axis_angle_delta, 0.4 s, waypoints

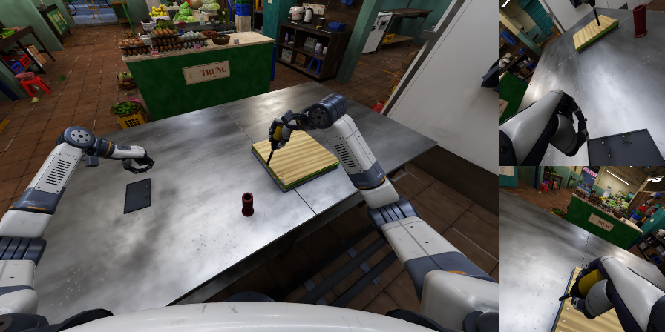R 605 -97 204, 1 24 -97, 92 38 10, 27, tips 15 24 124, 24 65 125, 5 66 125, -10 43 56, -22 42 51. L 563 418 88, -4 -5 -100, -60 80 -2, 0, tips 18 -40 106, 19 -53 107, 7 -45 64, -10 -42 58, -21 -41 52. Base. Head 0 48. Camera 129 0 599, 67 0 -74, 0 -100 0

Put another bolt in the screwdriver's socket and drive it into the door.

right position: -1.0 0.7 1.0; rotation: 0.73 0.06 -0.68 8.8; gripper: 1.2; thumb: 0.2 2.9 -1.0; index: -0.2 -1.3 -0.4; middle: 0.1 -1.3 -0.6; ring: 0.0 0.0 0.0; little: 0.1 -0.1 0.1
left position: 0.6 -6.0 2.0; rotation: -0.25 0.19 0.95 8.6; thumb: 0.0 -0.3 -0.1; index: 0.1 0.3 -0.1; middle: 0.0 0.0 0.1; ring: 0.0 0.0 0.0; little: 0.0 0.0 0.0
base: 0.0 0.0 0.0
